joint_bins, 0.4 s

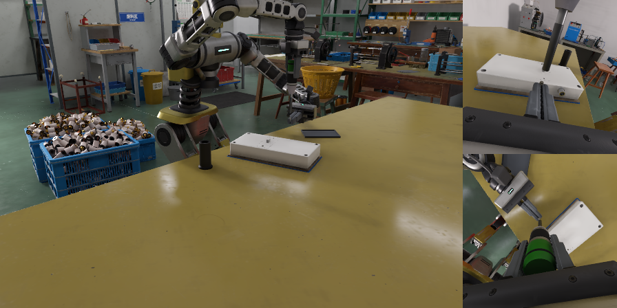R joints 126 12 -109 88 -55 82 8, 418 -4 275, 1 1 -100, 87 -50 0, 36. L joints 36 40 -56 95 -50 47 -84, 420 10 95, 0 -98 -18, -100 0 0, 2. Torso joints 350. Base. Camera 976 -1280 490, -51 78 -36, 84 54 0

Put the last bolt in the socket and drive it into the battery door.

124 126 126 129 124 123 130 61 128 128 128 128 128 128 128 0 128 128 128 128
